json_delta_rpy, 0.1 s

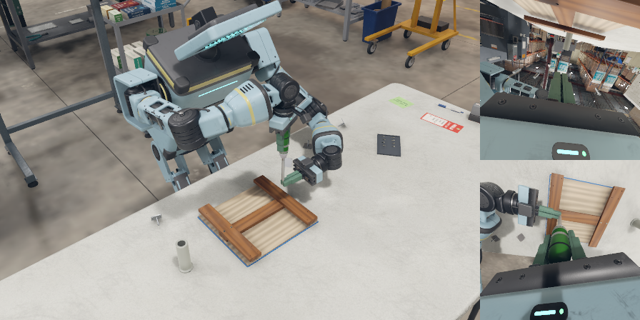R 479 23 294, 0 0 -100, 37 -93 0, 31. L 481 33 132, -12 -99 -9, 99 -12 0, 2. Base. Camera 1340 -779 1122, -65 47 -60, 61 79 -4

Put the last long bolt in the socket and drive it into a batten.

{"right": {"position": {"x": 0.5, "y": 0.3, "z": -0.5}, "rotation": {"roll": -0.1, "pitch": 0.0, "yaw": -8.4}, "grip": 0.00}, "left": {"grip": 0.00}}
